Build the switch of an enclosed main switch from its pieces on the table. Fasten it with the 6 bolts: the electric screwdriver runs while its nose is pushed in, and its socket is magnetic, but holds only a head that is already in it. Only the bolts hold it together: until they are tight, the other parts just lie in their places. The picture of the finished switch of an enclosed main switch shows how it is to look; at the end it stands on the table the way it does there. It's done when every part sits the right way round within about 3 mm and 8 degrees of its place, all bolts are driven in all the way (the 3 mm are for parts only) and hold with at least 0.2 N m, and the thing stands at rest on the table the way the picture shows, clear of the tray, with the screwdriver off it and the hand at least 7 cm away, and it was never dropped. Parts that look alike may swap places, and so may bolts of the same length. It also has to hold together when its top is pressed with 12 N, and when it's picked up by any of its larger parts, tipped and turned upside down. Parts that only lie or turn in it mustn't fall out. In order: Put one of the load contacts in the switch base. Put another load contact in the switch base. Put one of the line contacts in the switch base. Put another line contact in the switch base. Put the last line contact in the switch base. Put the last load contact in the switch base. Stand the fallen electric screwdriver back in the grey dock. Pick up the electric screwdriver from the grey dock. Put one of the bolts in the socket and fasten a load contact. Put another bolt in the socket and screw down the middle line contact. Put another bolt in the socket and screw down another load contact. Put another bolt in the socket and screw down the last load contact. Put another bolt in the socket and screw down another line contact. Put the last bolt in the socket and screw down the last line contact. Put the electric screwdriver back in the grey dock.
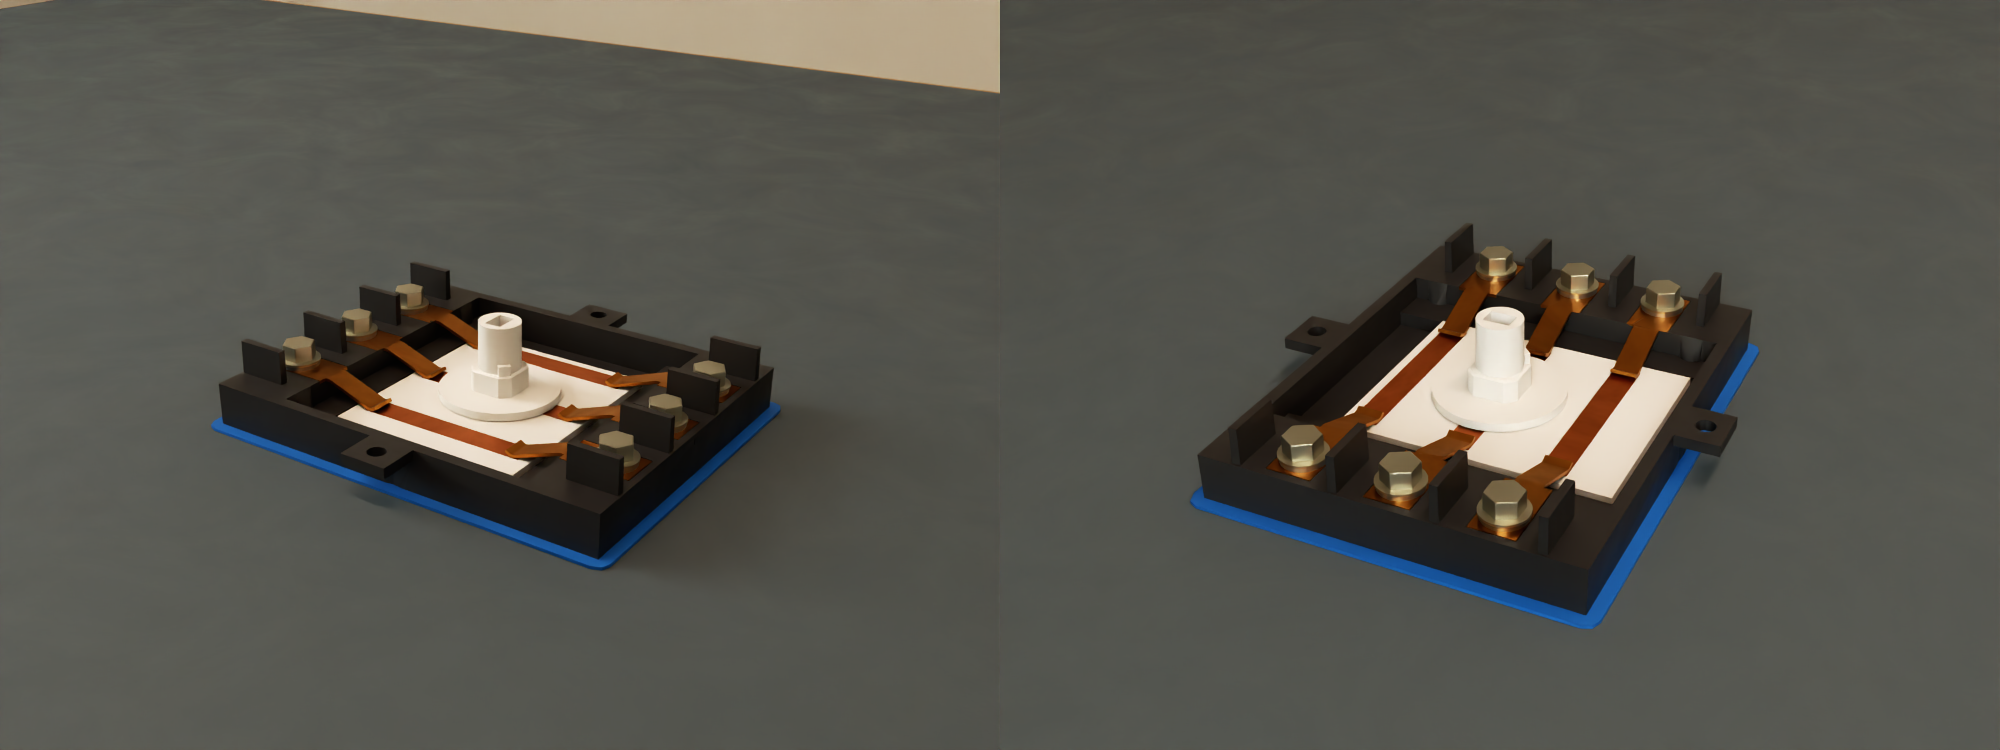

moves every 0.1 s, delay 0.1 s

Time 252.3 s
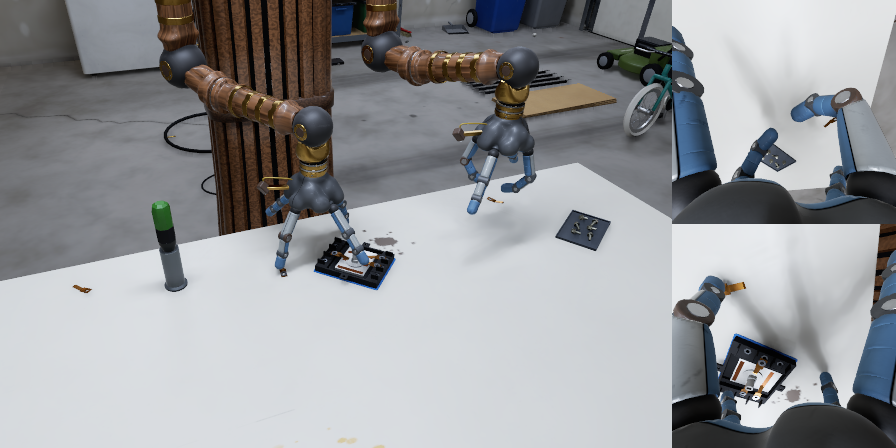C534 R490677500499600500566501575196t500388679i646500658m500610679r354500658e411596566 L595652518500600500416500555033t500526663i644500660m500474663r356500659e533596600

hold
Rt500502500
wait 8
Rt500502500m500498500
R499498501t500503501i499500501m500495502 L501501504500496499500
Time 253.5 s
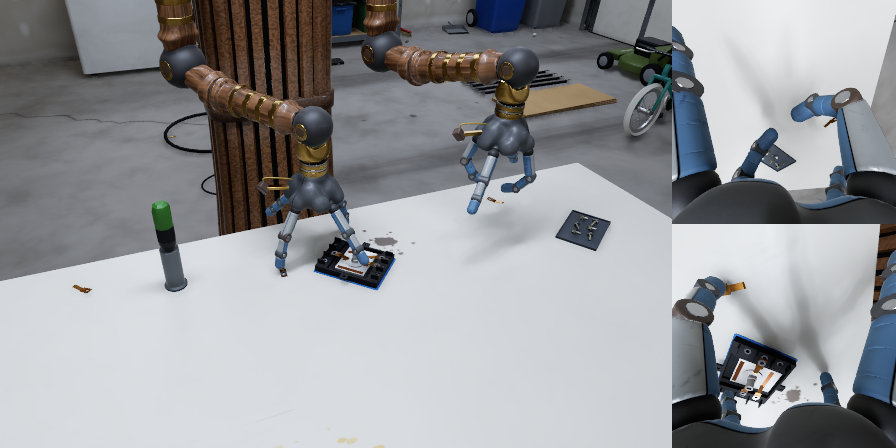C534 R490677500499600500566501575196t500391679i646500658m500609679r354500658e411596566 L595652518500600500416500555033t500526663i644500660m500474663r356500659e533596600

R498497500500501500500t500508503i497500503m500488504r503500503 L503503509500490499500i502500498m500501500r498500498
R497494498500503500500t500517504i494500505m500474506r506500505 L506506517500482500500t500498500i504500497r497500497
R495491496500504500500t500522504i491500507m500467505r507500506 L509510524500474500500i502500498m500503500r498500498
R494491495500505500500t500524503i492500506m500463503r508500506 L510513530500467500500t500498499m500503498
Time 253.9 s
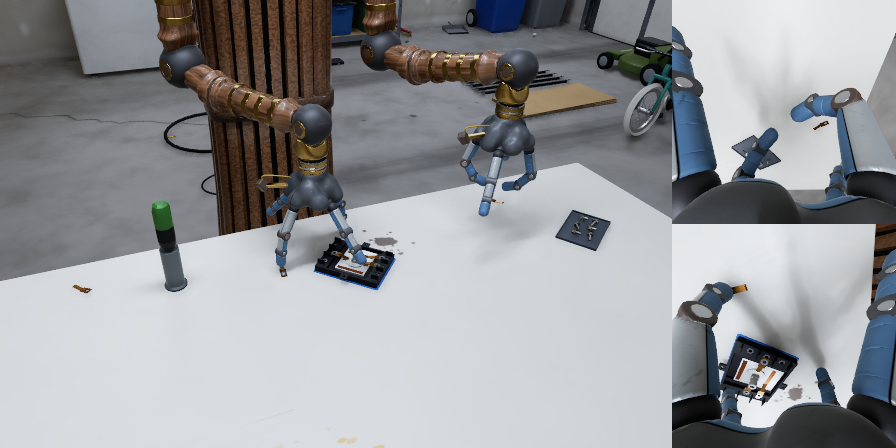C534 R489674498499600500568501573160t500407683i640500663m500586685r359500662e411596566 L598655524500600500405500530030t500525663i645500658m500475663r356500660e532596604

R494491494500505500500t500519500i492500506m500472499r508500506 L511514534500463500500t500496497i497500503m500507496r501500500
R494491493500505500500t500514499i492500506m500480497r508500506 L511513535500461500500t500492495i492500506m500512492r503500503e497499521
R493492493500506500500t500516496i492500505m500477491r508500505 L511514535500460500500t500490494m500514491r506500505
R493493493500506500500t500498495i512500490m500516495r488500490 L512514535500460499500t500489493i492500506m500516489r506500504
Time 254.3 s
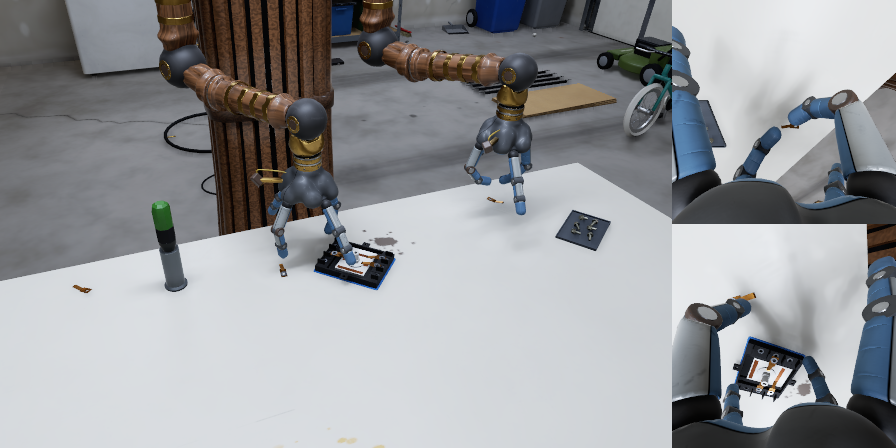C534 R487671495499600500575501567106t500429683i631500670m500555682r368500669e411596566 L603662540500600501405500470012t500518658i639500663m500486656r361500664e530596613

R494493493500506500500t500502496i513500490m500514497r488500491 L512513535500461499500t500491495i492500506m500513492r508500506
R494494493500506500500t500493498i515500488m500523500r486500489 L510512531500465500500t500495499i492500505m500507498r508500506
R493495493500505500500t500504499m500503499 L509511526500470500500t500498502i492500505m500502503r508500505
R493496493500505500500t500503500 L506508519500478499500t500501503i492500505m500498505r508500505
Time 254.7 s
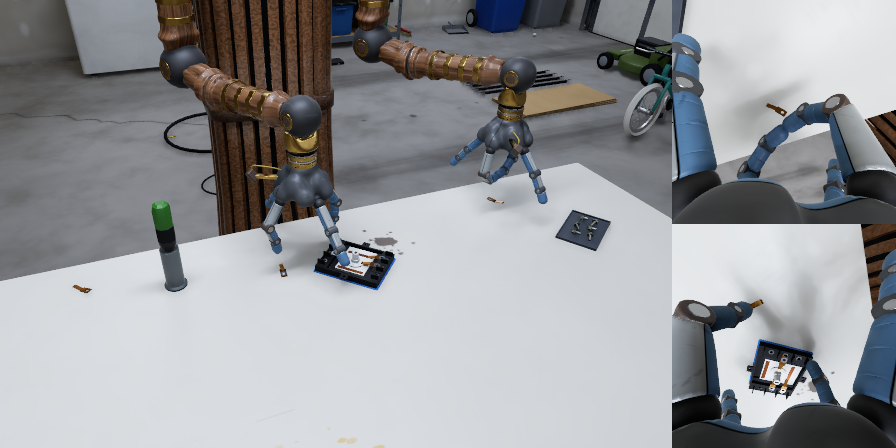C534 R484668492500600500580500560123t500428679i644500659m500571679r355500659e411596566 L608668553499600500435500424000t500511656i630500669m500495653r370500670e527595617

R493496493500506500500t500502500m500498500 L504504513500486499500t500506507i514500490m500488510r487500490
R493496494500506500500t500505500m500495500 L501501507500493499500t500506505i515500489r483500487
R493497494500505500500t500507500m500493500 Li516500488
R493497493500506500500t500512500m500488500 Li508500493
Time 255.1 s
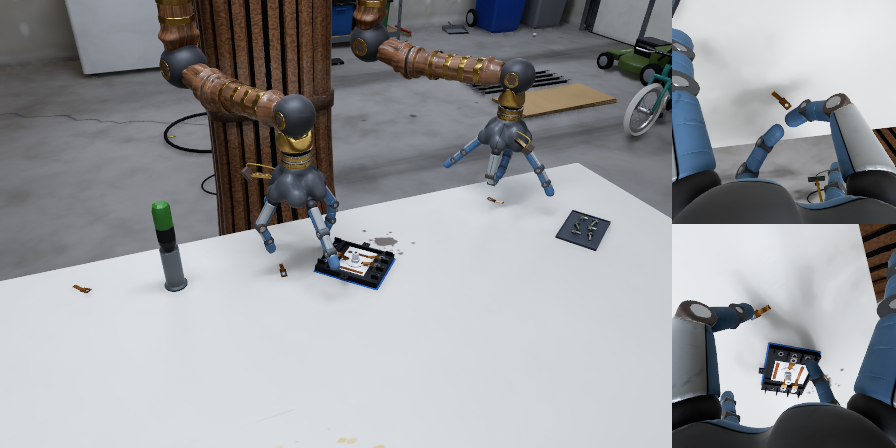C534 R481667489500600500585500552111t500435679i646500657m500565679r354500658e411596566 L610669557500600500446500416013t500517662i642500661m500484662r360500663e526595619

R494497493500506500500t500512500m500488500 L499499500500501500500r495500496
R494498493500505500500t500512500m500488500 Lr492500493
R493499493500505500500t500512499m500487499
R493499493500506500500t500512495m500487495 Lr496500496
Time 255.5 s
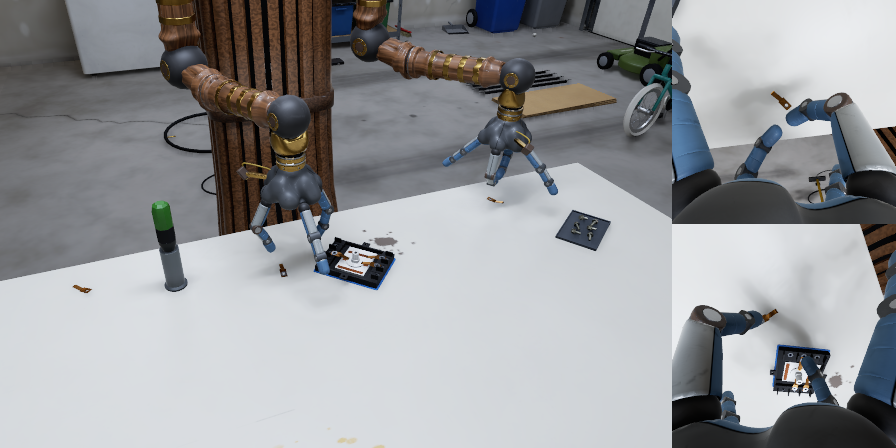C534 R479666486500600500589500545082t500449679i646500657m500551679r354500658e412596565 L610669557500600500445500416015t500517662i645500657m500483663r355500659e526595619

R494499493500506500500t500512491m500488491
R494500493500506500500t500510489m500490489
R494501493499506500500t500512488m500488488 Lr497500497
R494502493499505500500t500511492m500488492
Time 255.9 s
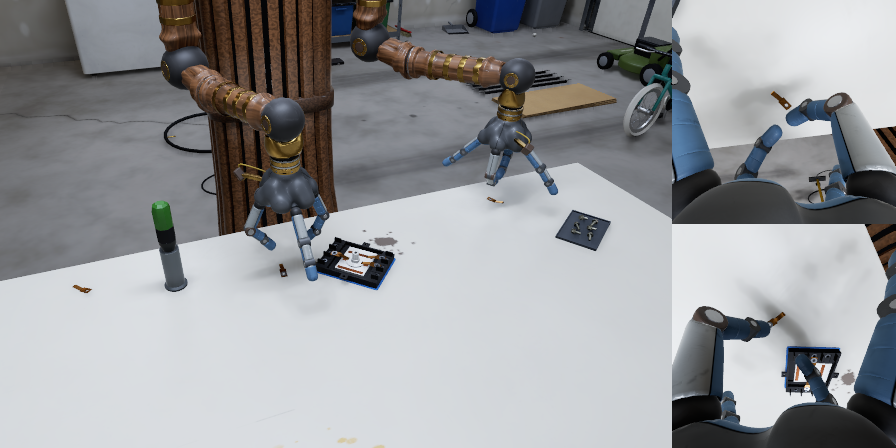C534 R477666482500600500593500536053t500464667i646500657m500536667r354500658e412596564 L610669557500600500445500416015t500517663i646500657m500483663r358500661e526595619

R494504494500505500500m500489496
R494504494500505500500t500504499m500491498
R494503494500505500500t500502500m500493499
R495503495500504500500t500503500m500494500 Lr496500496
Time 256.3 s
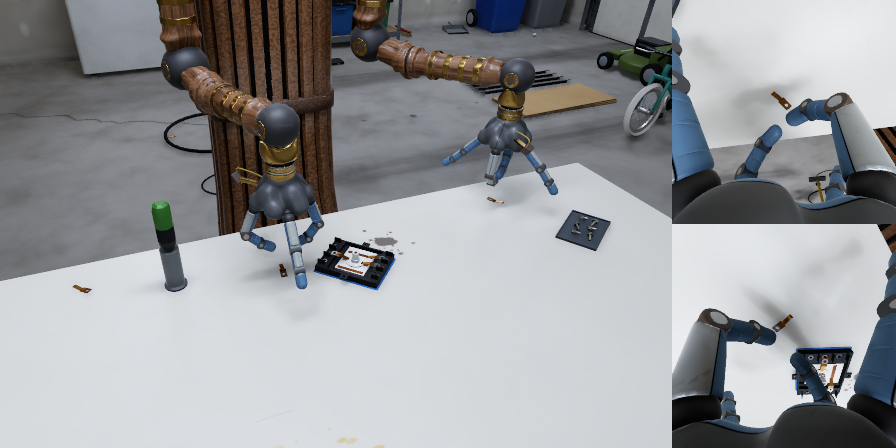C534 R474668479499600500596500528033t500472663i646500657m500524663r354500658e413596563 L610669557500600500445500416015t500517662i646500657m500483663r357500660e526595619

R497503497t500505500m500495500
R498501499500501500500t500505500m500495500
Rt500505500
Rt500505500
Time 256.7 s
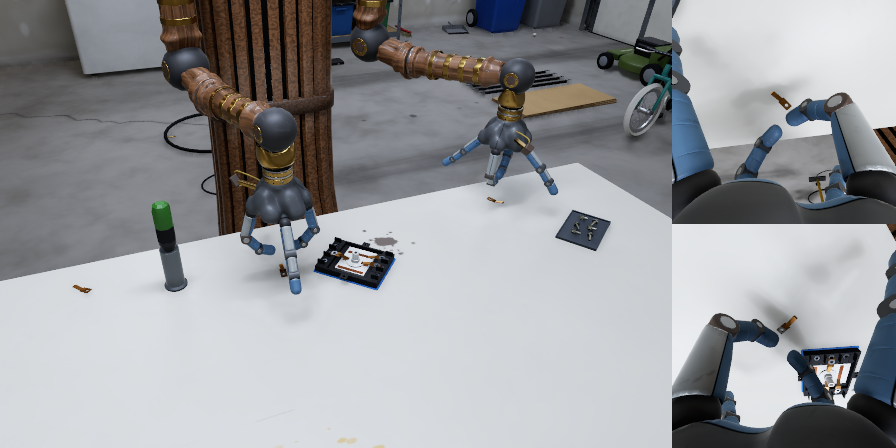C534 R474669478499600501597500526022t500478663i646500657m500519663r354500658e413596562 L610669557500600500445500416015t500517663i646500657m500483663r357500660e526595619

Rt500501499m500498499
Rt500503497i497500503m500493496r504500503
Rt500505496i494500505m500490494r508500506
Rt500506497i492500506m500491494r508500506
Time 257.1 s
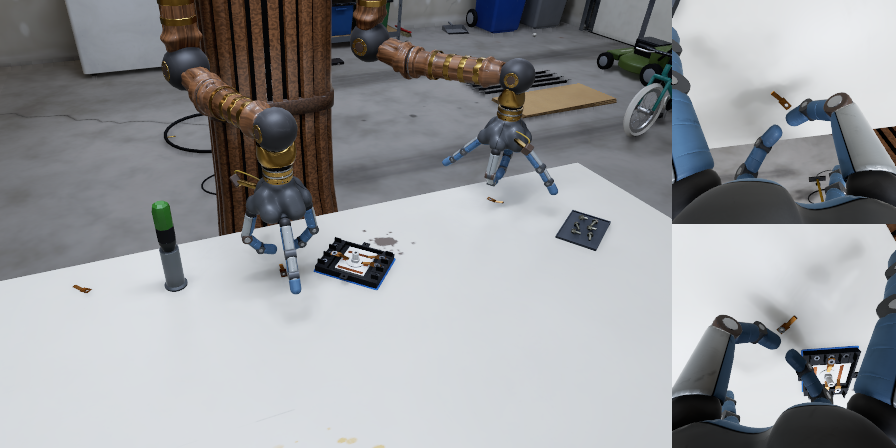C534 R474669478499600501597500526012t500482660i644500659m500513660r358500660e413596562 L610669557500600500445500416015t500517662i646500657m500483663r357500660e526595619

Ri492500506r508500506
Rt500498504i505500496m500508505r494500496
Rr493500495
Ri507500495r492500493
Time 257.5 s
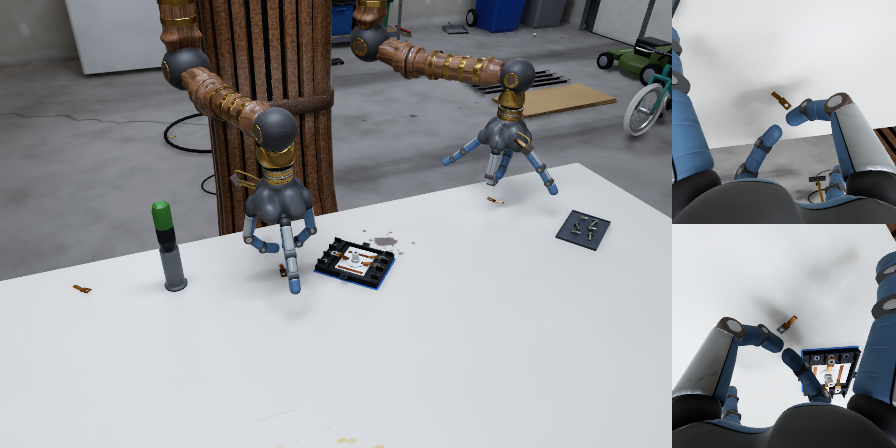C534 R474669478499600501596500526011t500483662i643500660m500514661r357500660e413596562 L610669557500600500445500416015t500517662i646500657m500483663r357500660e526595619

Ri503500498
Rr498500498
hold
hold
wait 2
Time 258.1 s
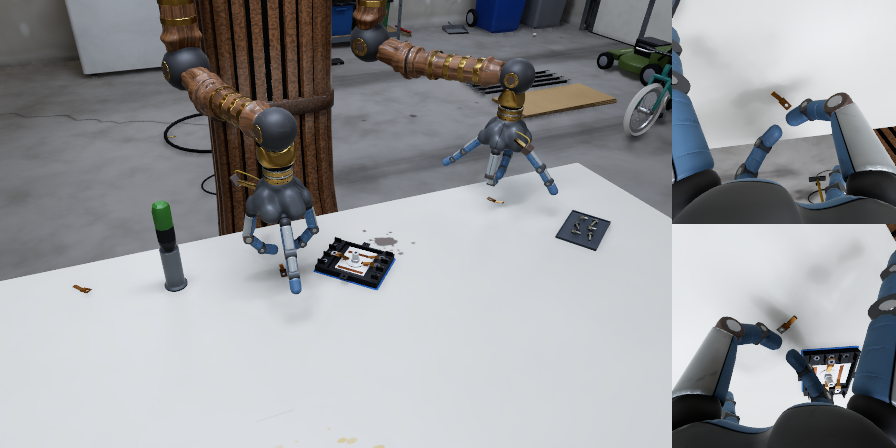C534 R474669478499600501596500526016t500482663i646500658m500518663r354500657e413596562 L610669557500600500445500416015t500517662i646500657m500483663r357500660e526595619

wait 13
R499505501
R499513503
R499521504
R498527504
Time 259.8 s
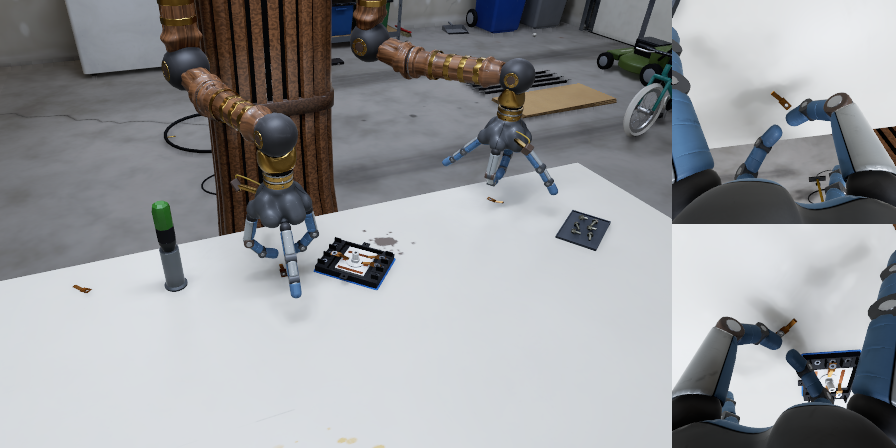C534 R474675479499600501596501526016t500482663i646500658m500518663r354500657e413596563 L610669557500600500445500416015t500517663i646500657m500483663r357500660e526595619

R498524503499500499500
R498517502
R499510501
R499505501
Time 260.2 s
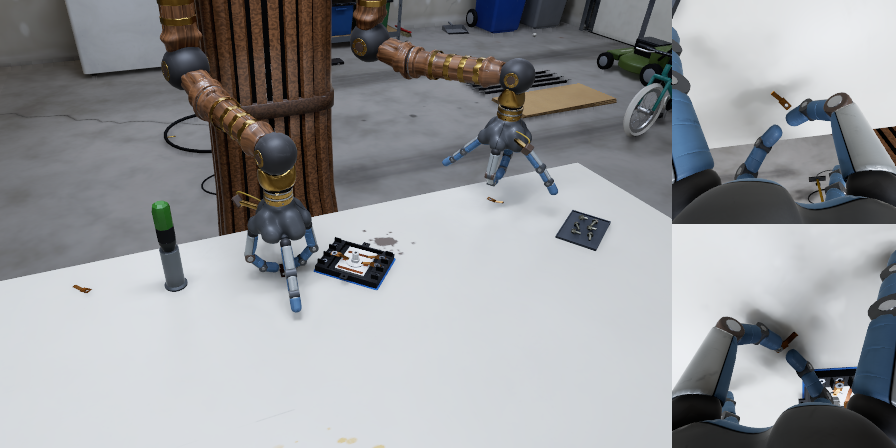C534 R473683480500600500596500526016t500482663i646500658m500518663r354500657e413596563 L610669557500600500445500416015t500517662i646500657m500483663r357500660e526595619

R499502501
R499502501
hold
hold
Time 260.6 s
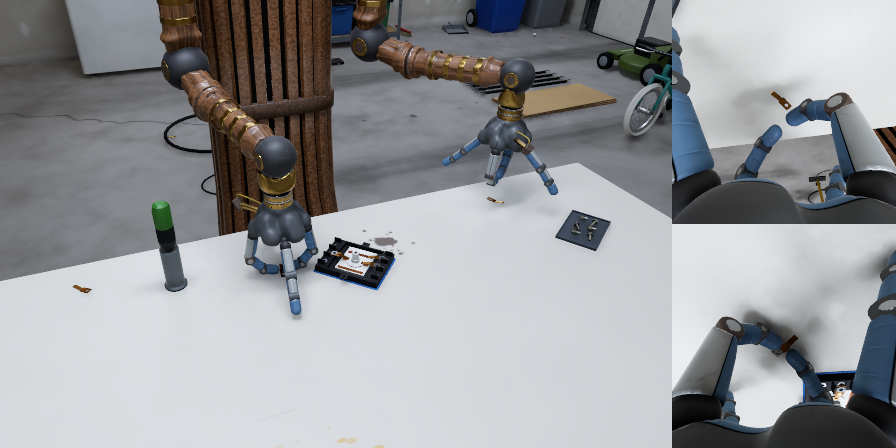C534 R473684480500600500596500526015t500483663i646500658m500518663r354500657e413596563 L609669557500600500445500416015t500517663i646500657m500483663r357500660e526595619

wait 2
R500501500
Rt500502499i498500501m500497498r503500503
Rt500503498i495500505m500496497r507500506
R499501500i493500506m500496498r508500506
Ri492500506r508500506
Ri492500506r508500506
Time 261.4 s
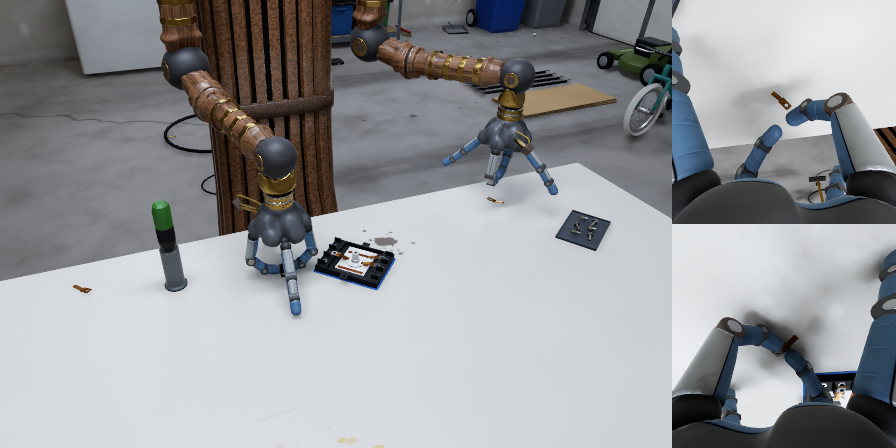C534 R473684479500600500596500526009t500485661i641500662m500514660r360500662e413596563 L610669557500600500445500416015t500517662i646500657m500483663r357500660e526595619

Ri492500506m500499500r508500506
Rt500501500i492500506
Rr508500506
R499501501i492500506
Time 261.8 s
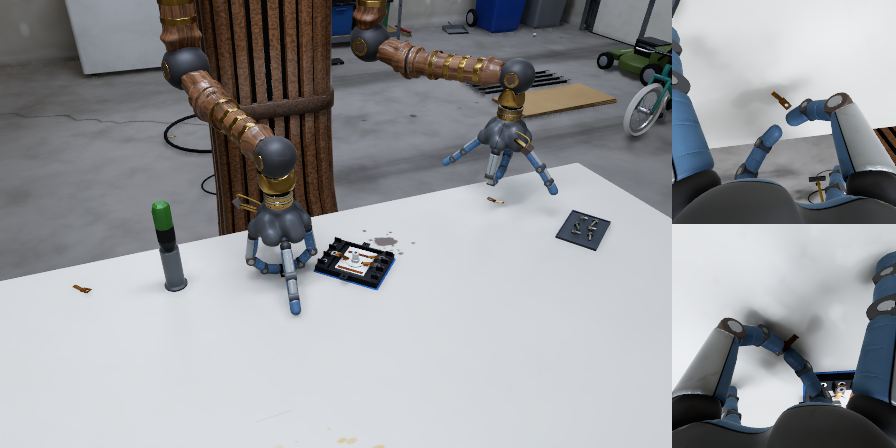C534 R473684479500600500596500526008t500486661i638500664m500514661r362500664e413596563 L610669557500600500445500416015t500517662i646500657m500483663r357500660e526595619

hold
Rt500501500m500499499r508500506
Ri494500505
R499502501
